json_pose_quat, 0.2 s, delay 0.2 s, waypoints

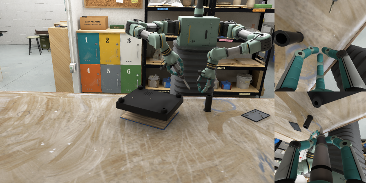R 487 -175 240, -22 57 -79, -96 -27 7, 23, tips 0 -18 145, 21 11 146, -14 8 145. L 413 -8 95, 10 -24 -96, -43 -89 18, 10, tips 0 13 147, 11 -6 146, -11 -7 146. Base. Camera 1805 -383 641, -93 -3 -38, -4 100 1
{"right": {"position": [0.487, -0.175, 0.240], "rotation": [0.166, -0.748, 0.581, 0.275], "gripper": 0.023, "thumb": [0.000, -0.018, 0.145], "index": [0.021, 0.011, 0.146], "middle": [-0.014, 0.008, 0.145]}, "left": {"position": [0.413, -0.008, 0.095], "rotation": [0.109, 0.968, -0.211, 0.076], "gripper": 0.010, "thumb": [0.000, 0.013, 0.147], "index": [0.011, -0.006, 0.146], "middle": [-0.011, -0.007, 0.146]}, "base": [0.000, 0.000, 0.000]}

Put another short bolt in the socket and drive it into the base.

{"right": {"position": [0.537, -0.176, 0.297], "rotation": [0.041, -0.789, 0.610, 0.057], "thumb": [0.000, 0.011, 0.127], "index": [-0.020, -0.012, 0.112], "middle": [0.023, -0.008, 0.115]}, "left": {"position": [0.434, 0.044, 0.094], "rotation": [0.118, 0.989, 0.074, 0.053], "gripper": 0.011, "index": [0.012, -0.007, 0.147], "middle": [-0.012, -0.007, 0.146]}}
